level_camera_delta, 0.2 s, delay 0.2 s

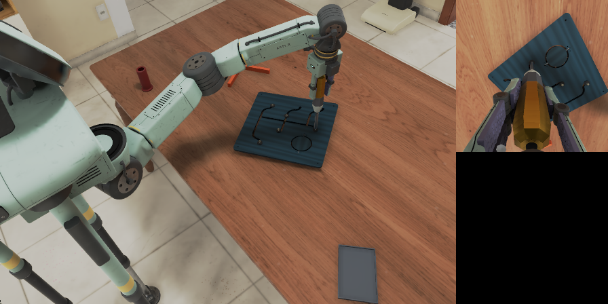R 190 814 915, -5 99 9, -84 0 -54, 33. Base. Camera 1014, -8 76 65, 99 11 0

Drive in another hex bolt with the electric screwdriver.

R500504500500500500467 B500500500
